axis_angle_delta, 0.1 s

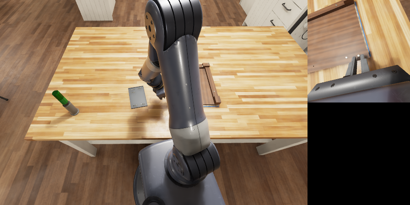R 414 -45 825, -7 -51 -86, -98 18 -2, 14. Base. Camera 7 139 1480, 50 -11 -86, -22 -98 0

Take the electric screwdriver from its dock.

position: 0.1 2.1 1.9; rotation: 0.27 0.20 0.94 2.1; gripper: 1.7
base: 0.0 0.0 0.0
